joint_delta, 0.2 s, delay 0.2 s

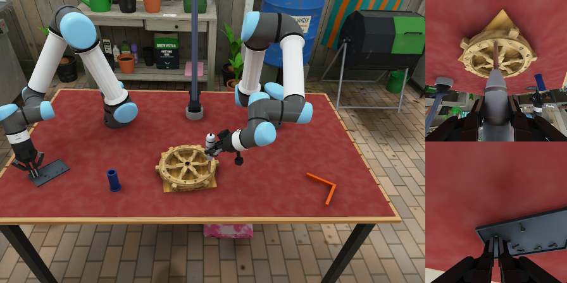R joints -59 16 128 144 69 -89, 476 -690 30, 30 17 -94, -51 86 0, 6. L joints 6 17 99 85 49 -132, 499 79 196, -44 -62 -65, 81 -59 1, 37. Camera 1388 25 1001, -76 5 -65, 3 100 4

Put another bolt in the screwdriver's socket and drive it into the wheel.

R508499496498525508502 L500500499498500499490
